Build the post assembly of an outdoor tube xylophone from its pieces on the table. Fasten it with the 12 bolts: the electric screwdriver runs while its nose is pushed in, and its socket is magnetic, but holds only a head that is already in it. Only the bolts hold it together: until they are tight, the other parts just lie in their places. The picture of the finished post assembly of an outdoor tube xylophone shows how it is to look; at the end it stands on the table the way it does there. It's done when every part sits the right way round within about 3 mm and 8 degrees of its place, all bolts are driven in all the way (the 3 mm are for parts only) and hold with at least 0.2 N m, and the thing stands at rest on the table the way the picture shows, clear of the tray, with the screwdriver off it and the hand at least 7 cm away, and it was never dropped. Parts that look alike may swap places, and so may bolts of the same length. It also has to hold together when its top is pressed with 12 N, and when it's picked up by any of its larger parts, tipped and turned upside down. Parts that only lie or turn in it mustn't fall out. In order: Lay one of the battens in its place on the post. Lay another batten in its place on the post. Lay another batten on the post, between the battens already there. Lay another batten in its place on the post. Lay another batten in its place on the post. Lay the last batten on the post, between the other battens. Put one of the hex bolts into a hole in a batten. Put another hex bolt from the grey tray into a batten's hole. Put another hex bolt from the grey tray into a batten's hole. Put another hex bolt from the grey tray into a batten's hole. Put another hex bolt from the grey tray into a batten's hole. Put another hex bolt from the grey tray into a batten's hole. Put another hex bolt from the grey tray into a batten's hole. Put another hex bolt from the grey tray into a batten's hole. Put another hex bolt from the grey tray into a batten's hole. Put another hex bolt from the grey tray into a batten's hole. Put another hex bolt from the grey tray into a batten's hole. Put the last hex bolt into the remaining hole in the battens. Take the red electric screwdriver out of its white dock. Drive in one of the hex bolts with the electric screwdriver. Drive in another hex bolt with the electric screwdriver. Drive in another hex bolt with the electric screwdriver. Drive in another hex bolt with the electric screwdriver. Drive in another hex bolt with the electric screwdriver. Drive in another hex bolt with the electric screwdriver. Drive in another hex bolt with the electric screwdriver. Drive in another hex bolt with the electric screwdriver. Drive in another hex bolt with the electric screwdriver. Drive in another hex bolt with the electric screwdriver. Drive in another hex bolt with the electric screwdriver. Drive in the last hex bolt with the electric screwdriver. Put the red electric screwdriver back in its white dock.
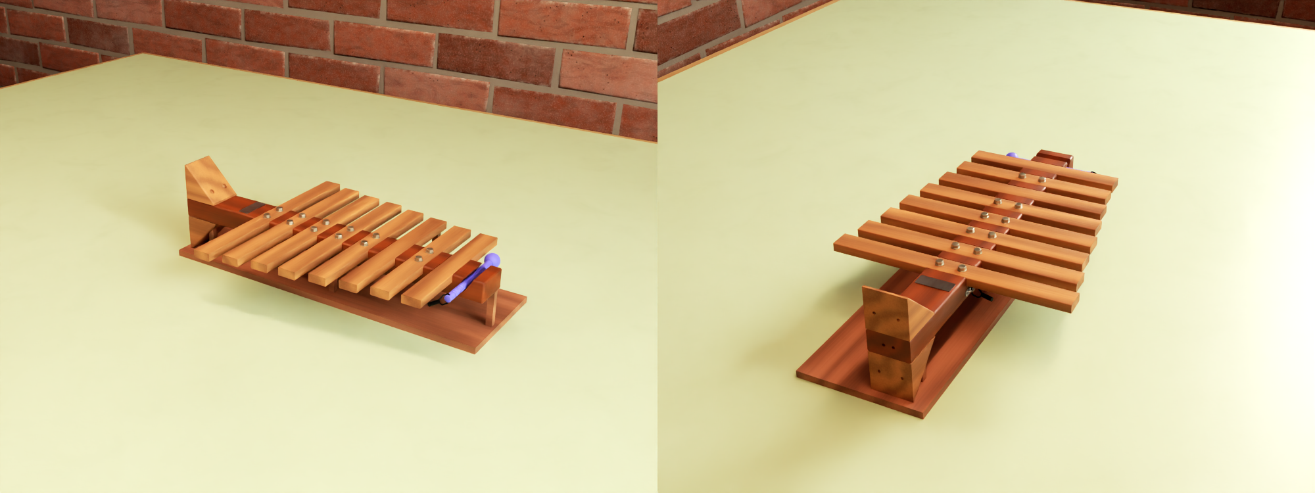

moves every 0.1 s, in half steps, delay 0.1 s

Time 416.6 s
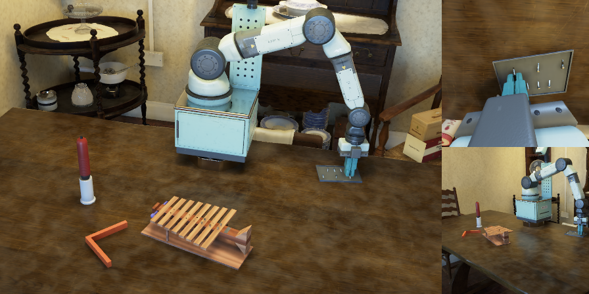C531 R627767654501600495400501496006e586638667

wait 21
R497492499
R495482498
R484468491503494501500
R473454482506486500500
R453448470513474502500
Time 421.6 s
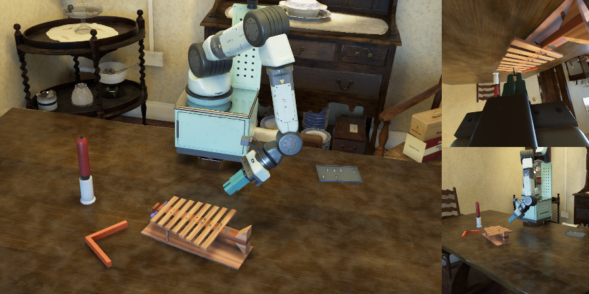C531 R515736577426565482526504404006e541622612

R417518444492456520500
R428526451492466513500
R445530462494478508500
R467526478497488503500
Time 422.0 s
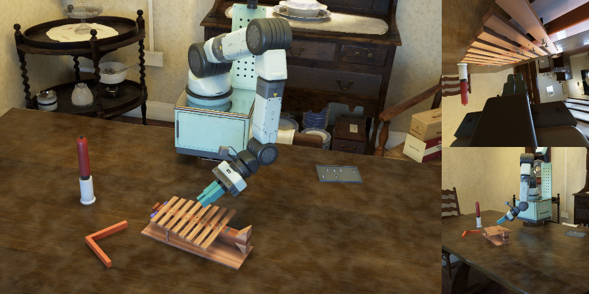C531 R498740565427553456554505416006e542629608

R484520491
R495512498
hold
hold
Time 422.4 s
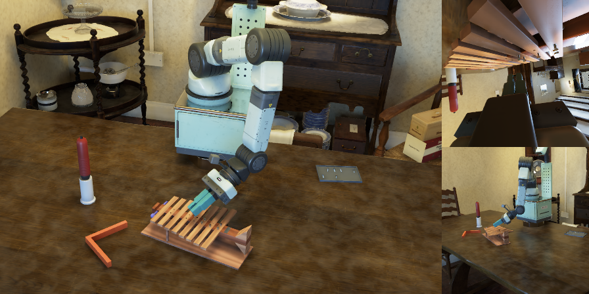C531 R493744562429551452558505419006e542634605

hold
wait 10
R500502500
R497506499
R497508499
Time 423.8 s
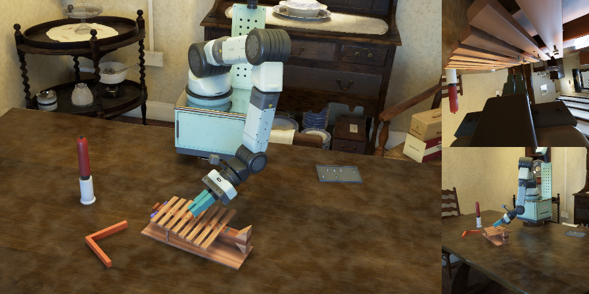C531 R493744562429551452558504419006e542634605

R500510500
R500510500
R498510501
R498508501
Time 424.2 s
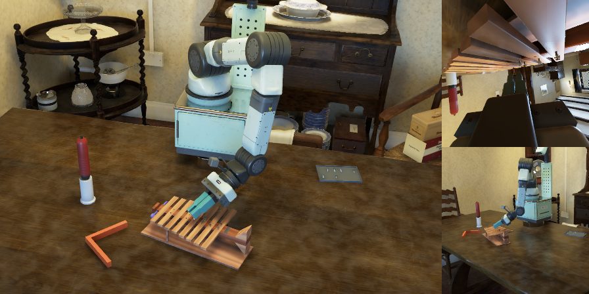C531 R493746562429551452558504419006e542636604

hold
hold
R500500500
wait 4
R500502500
R500504500
R500506500
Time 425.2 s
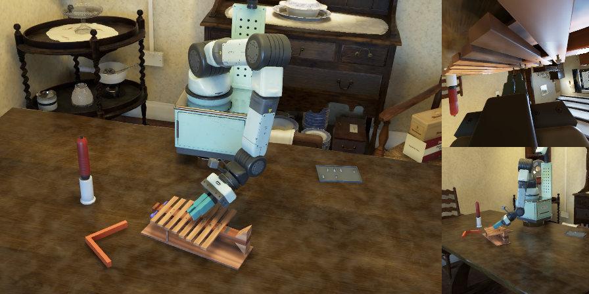C531 R493747562429551452558504419006e542637603

hold
R500504500500496500500
R501502497500488500500
R501502497500486500500
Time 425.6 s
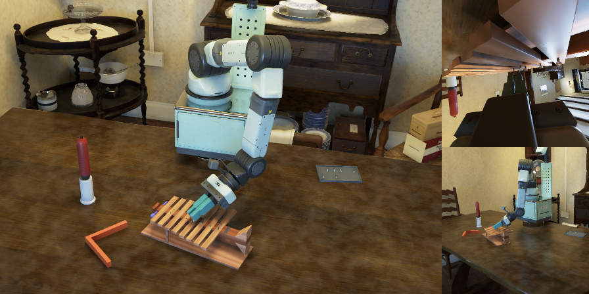C531 R493748562429551451559504419006e542638603

R504502499500488500500
hold
R503502501500502500500
R501502502500510500500
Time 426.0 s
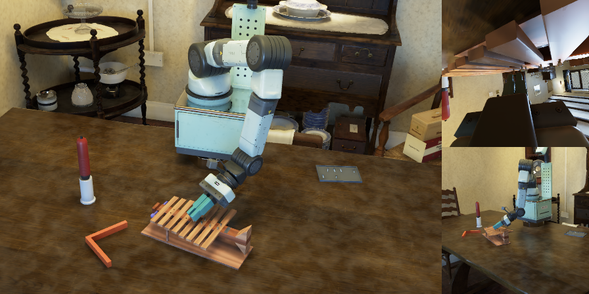C531 R493748562433550446565504424006e543638603

R501502504500514500500
R499502504499518498500
R499502504501518497500
R499502503501516497500
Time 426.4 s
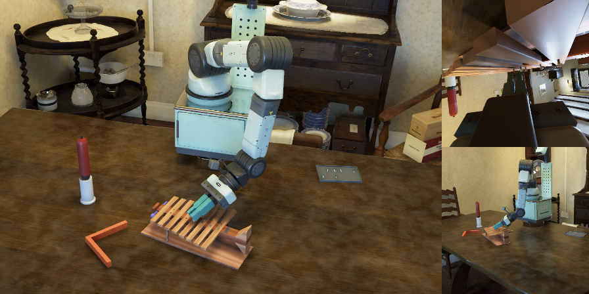C531 R493748563428550452557504418006e543639603

R499502503502512499500
R498502501
R498502501500498500500
R499502498499492498500
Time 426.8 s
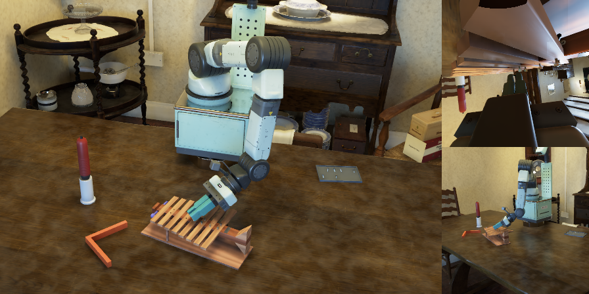C531 R493748563424551459550505414006e542639603

R499502496500486500500
R501502496499484503500
R502500499496486506500
R503500501494498508500
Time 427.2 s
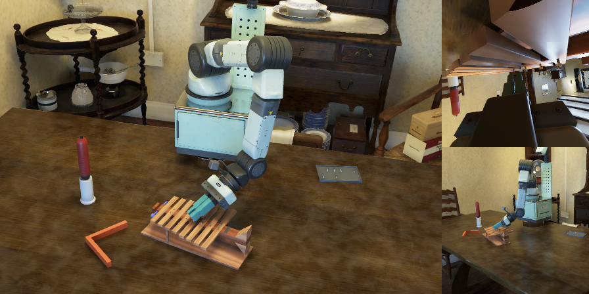C531 R493748562428550452558504418006e543639603

R501498504493510511500
R501498502493510511500
R503500501493500511500
R503500501493496511500
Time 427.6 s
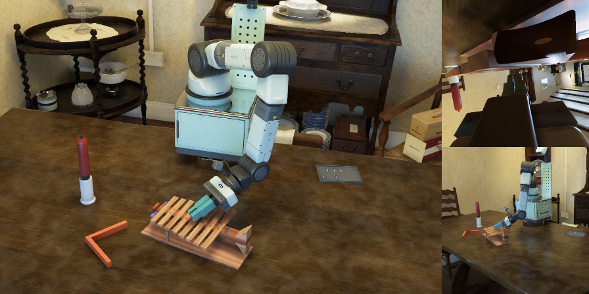C531 R493748563424543451555504417006e547643604

R503500501493496511500
R503500501494498508500
R500502500
R500504500
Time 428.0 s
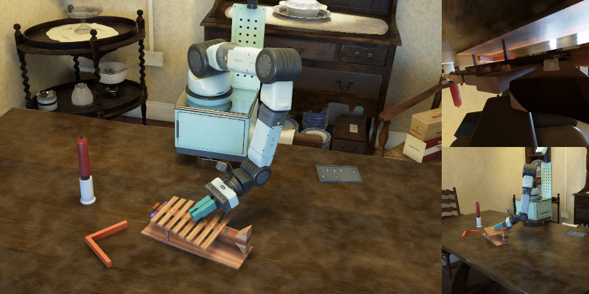C531 R494748563422535448557505418006e550647604

hold
R500504500
hold
R500502500
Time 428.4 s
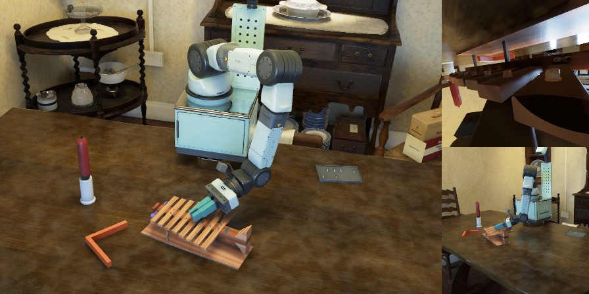C531 R494749563422534448557505418006e551648604

hold
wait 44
R500498500500500500515
R500498500500500500506
hold
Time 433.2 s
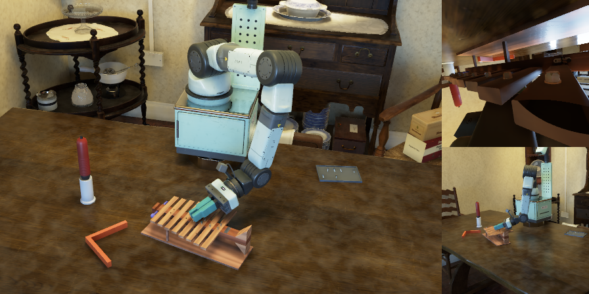C531 R494749563422534448557505418007e551649604

hold
hold
hold
hold
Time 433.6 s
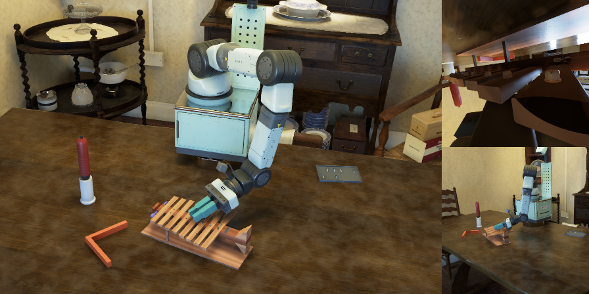C531 R494749563422534448557505418012e551648604

R498494501
R500488500
R506478504499504498504
R516470509501508496505
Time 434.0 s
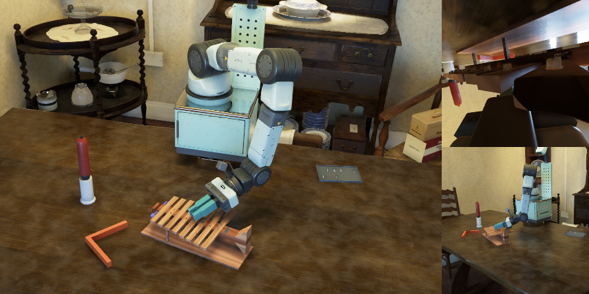C531 R494747563422534448557505418012e550647604

R531466521506518492500
R547468532507530485508
R561474542508542480500
R568480550509548476504
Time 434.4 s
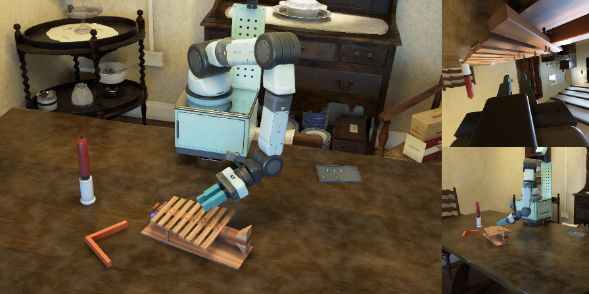C531 R501740568418542462543503410021e549637607

R575488557507552472500
R580492561507554470504
R584494564505554471500
R587494567500554470503
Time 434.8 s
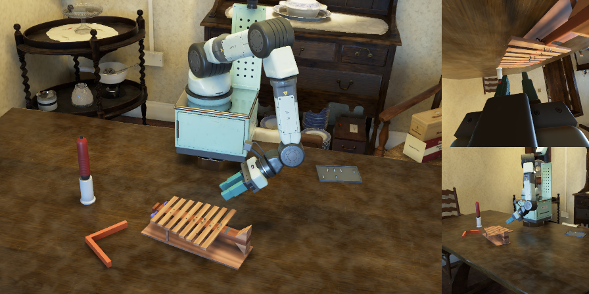C531 R518737580420560495509503400029e544629609

R592500570496554472500
R596504568495552472503
R594506569493550475500
R594506569491550475504
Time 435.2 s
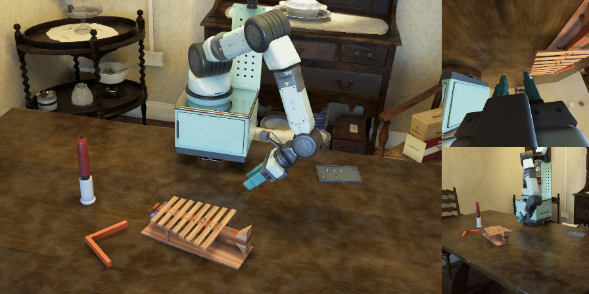C531 R537737595437575520472502404035e541624610

R594508571489550474500
R589512568488548477503
R594514571486550477500
R593514567485548480500
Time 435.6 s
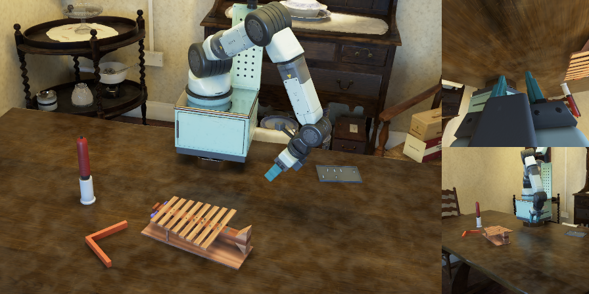C531 R556739609460586531441502419042e541621613

R595514567481548481500
R593516565480546484500
R593520567480546486500
R590524564478548486500
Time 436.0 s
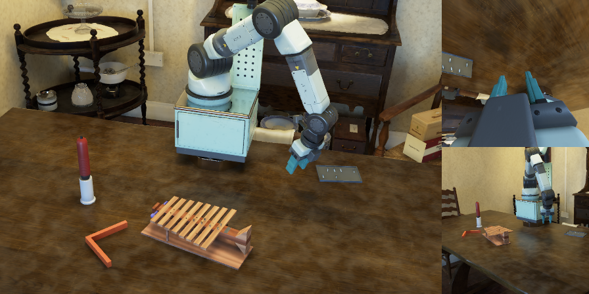C531 R576742623481594529418501443042e547617620

R591526566475548488500
R589528567473550490500
R586530565474550492500
R580534559473548495500
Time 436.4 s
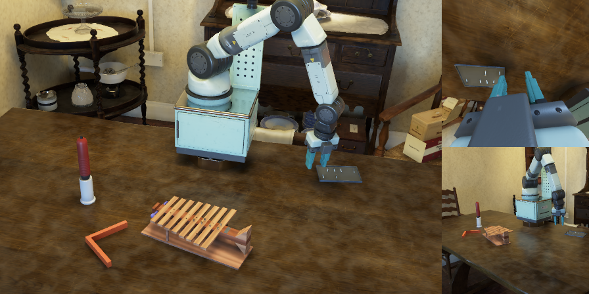C531 R594748637496599515403500476042e560616634

R579538557473546497500
R573542551476542498500
R559544543483530500500
R546540535489518499500
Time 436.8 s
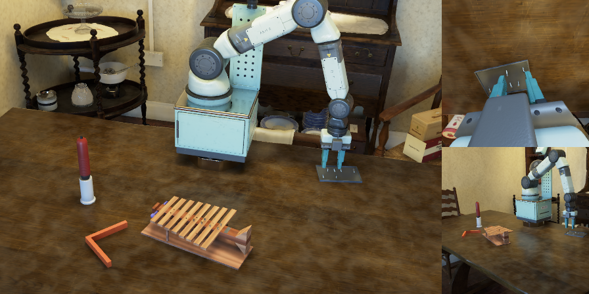C531 R610756649500600498400501507042e576622659

R527532522
R512520511
R504510505500500500500
R503502501
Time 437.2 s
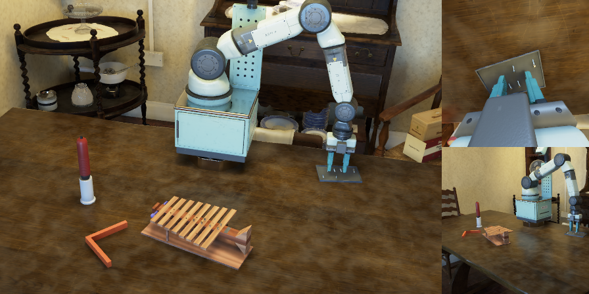C531 R615762653500600495401501513042e582630668

hold
hold
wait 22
R500502500500500500470
R500506500
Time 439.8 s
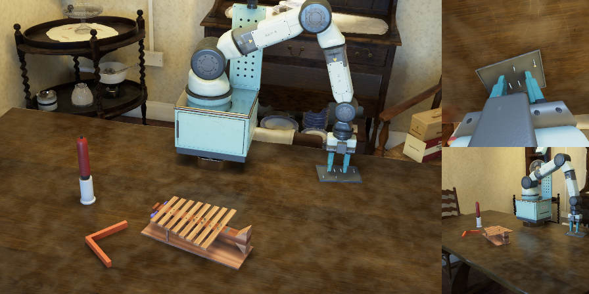C531 R615762653500600495401501513042e583630668

R500510500
R500512500
R500510500
hold
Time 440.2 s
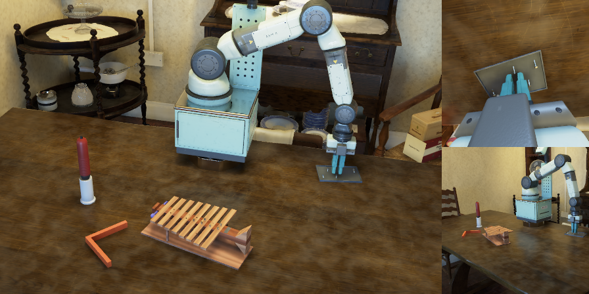C531 R615764653500600495401501513012e583631668

hold
R500500500
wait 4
R500502500
R500506500
R500510500
R498510501
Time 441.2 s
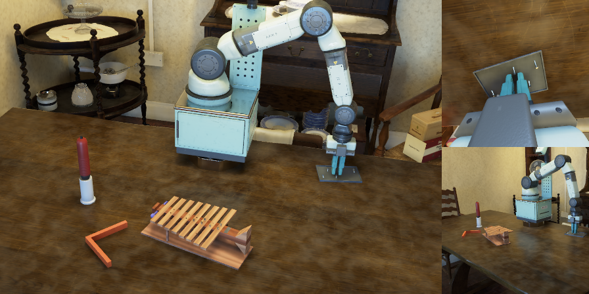C531 R616765653500600495401501513012e584632668

R500506500
R500504500
R502504499
R500504500
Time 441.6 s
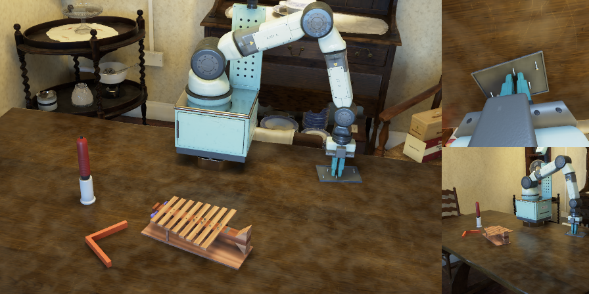C531 R615767653500600495401501513012e584634668

R500500500
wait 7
R500500500500500500488
hold
hold
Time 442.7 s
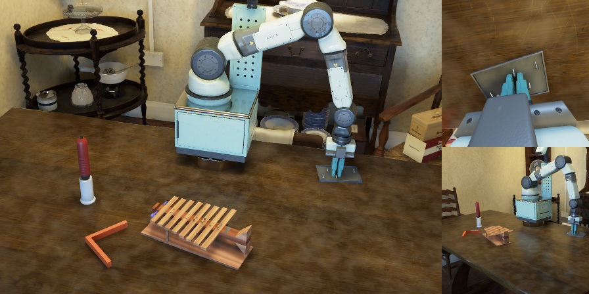C531 R615767653500600495401501513007e584634668

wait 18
R500498500
R499490498
R494478494502496499500
R480460486504490501500
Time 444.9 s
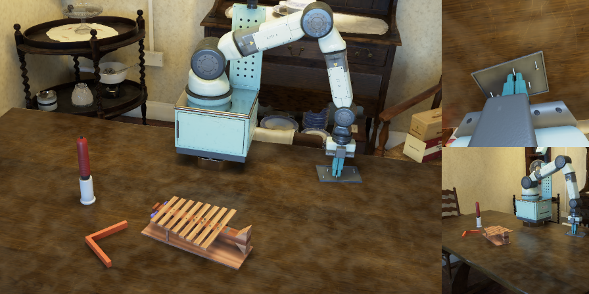C531 R615766653500600495401501513006e584633668

R462448475511482501500
R445446462518470502500
R432450451522458503500
R424454446525454504500
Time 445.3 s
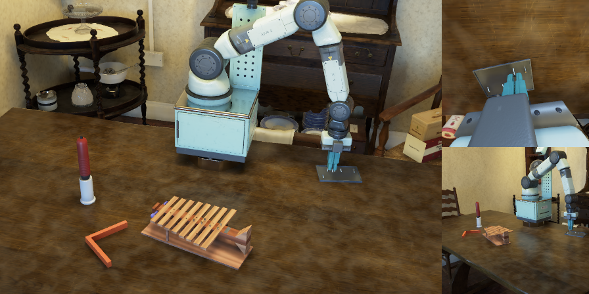C531 R608756647500600502400500499006e576623656

R417458444525452506500
R411462440524452509500
R409468439523454511500
R407474439521458512500
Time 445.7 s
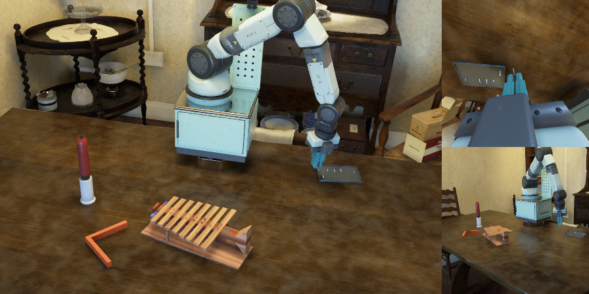C531 R591747636493598518406500465006e559617633

R404476438519458512500
R407476439518460515500
R407478439516460516500
R404484438516460516500
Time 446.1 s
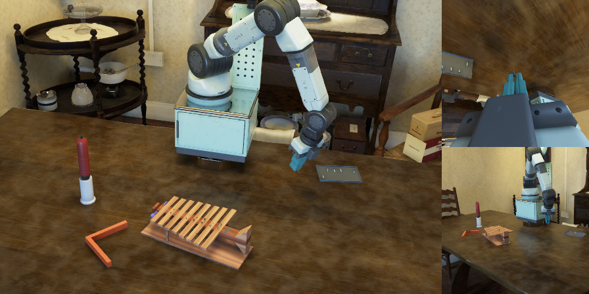C531 R571742623477594527422499438006e547616622

R403486434515458518500
R403486434513458519500
R406486435511460519500
R405490433509460520500
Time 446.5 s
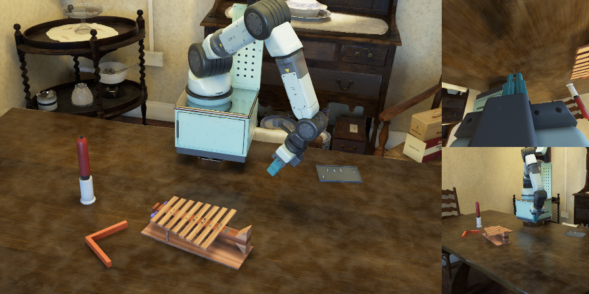C531 R551738609459587527444499417006e540617616

R405494433507458521500
R403496434506456523500
R403496434504456524500
R401500433502454525500
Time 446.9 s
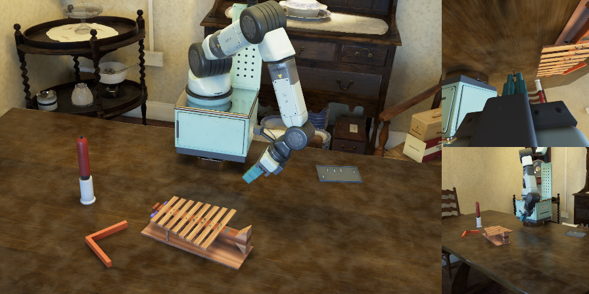C531 R531737595440578517471499404006e538620612

R401504433500452525500
R404508436498450526500
R404512436495450527500
R408514437493452523500
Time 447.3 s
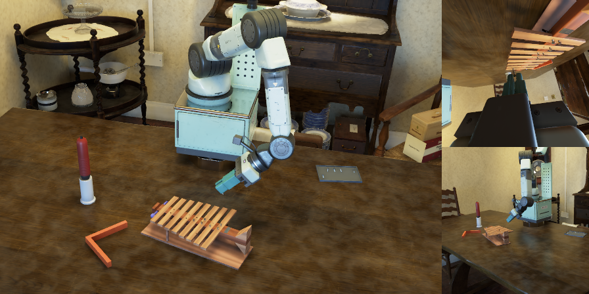C531 R509737581424565495505498400006e539623610

R413518439493456522500
R430524452494466515500
R448528465495478510500
R469524479
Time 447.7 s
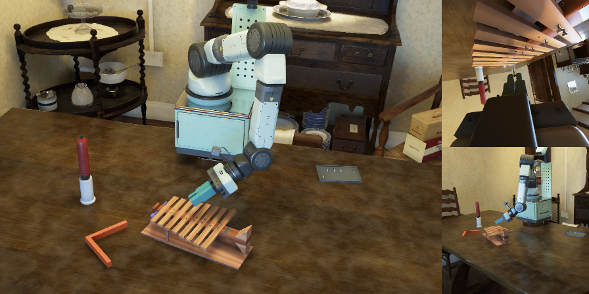C531 R491741569420552469535498406006e543631607

R486518490
hold
R500504500
hold
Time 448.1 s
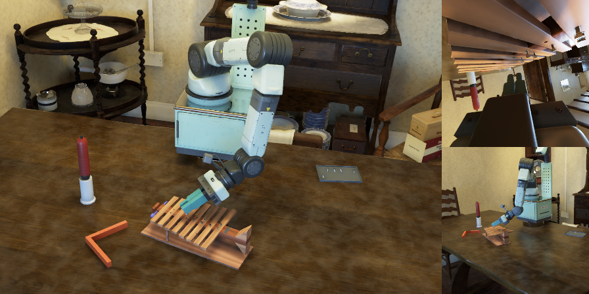C531 R487744566421550465539497408006e543636604

hold
R500500500
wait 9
R500502500
R500506500
R500508500
R498508501
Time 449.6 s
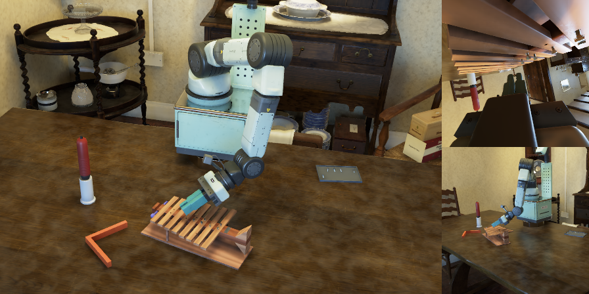C531 R487745566421550465539497408006e543637604

R498508501
R498508501
hold
hold
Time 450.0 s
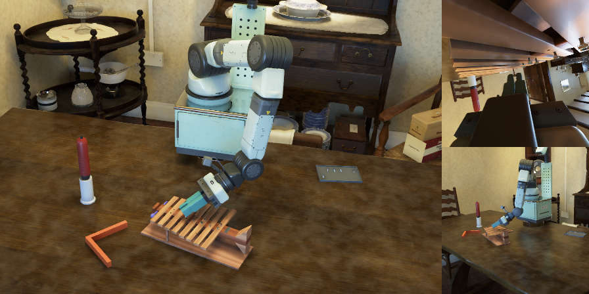C531 R486747566421550465539497408006e543638604

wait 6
R502504499
R503506501
R503506501
R500504500500498500500
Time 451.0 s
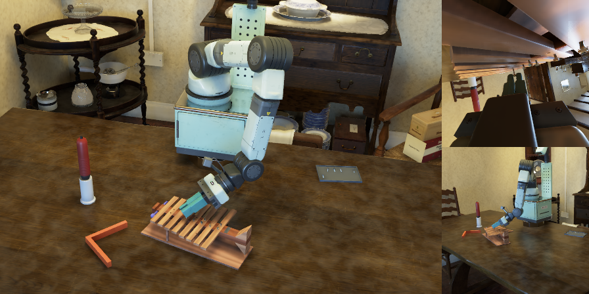C531 R487748566421550465539497408006e544639603

R499502498500492500500
R501502496500486500500
R501502497500486500500
R502502499500490500500
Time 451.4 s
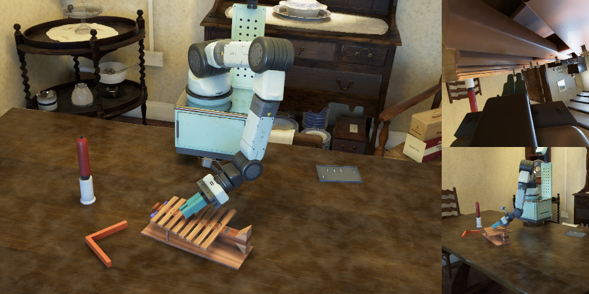C531 R487748566423550461543497410006e545640604

R503502501500498500500
R503504501500506500500
R501504502500512500500
R501502504499516498500
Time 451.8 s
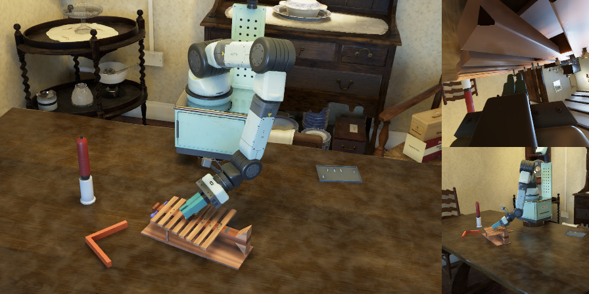C531 R487748566423549460545497411006e545640604

R501502504501518497500
R499502504501518497500
R499502503501514497500
R498502501500508500500
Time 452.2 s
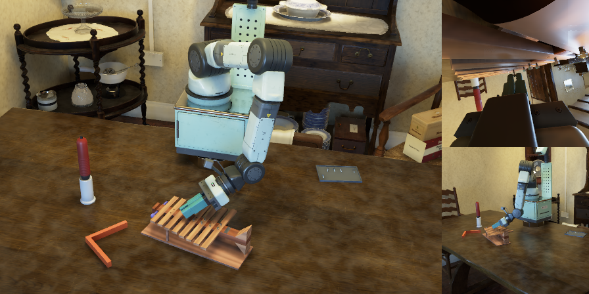C531 R487748567419550469534497406006e543640603

R498502501500502500500
R497502499500496500500
R499502498500488500500
R501502496500484500500
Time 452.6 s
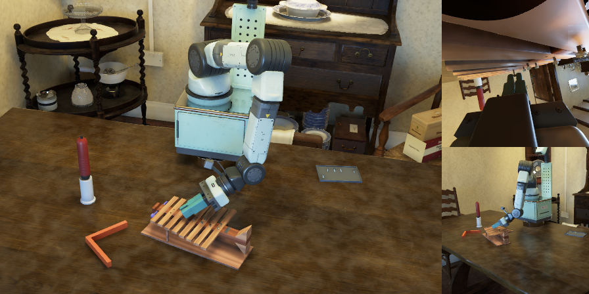C531 R487748567418550471532497405006e543640602

R501502497498486505500
R502500499497492510500
R501500502495502510500
R501500504495510510500
